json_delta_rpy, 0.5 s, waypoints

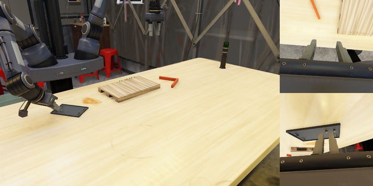R 477 -223 39, -34 57 -75, -86 -51 0, 11. L 399 450 302, 0 0 -100, 1 -100 0, 48. Base. Camera 1380 -455 477, -72 57 -40, 63 78 0

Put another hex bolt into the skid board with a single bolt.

{"right": {"position": {"x": -12.3, "y": 18.8, "z": -22.4}, "rotation": {"roll": -0.4, "pitch": 0.3, "yaw": 1.0}}, "left": {"position": {"x": 0.1, "y": 0.2, "z": -0.1}}}
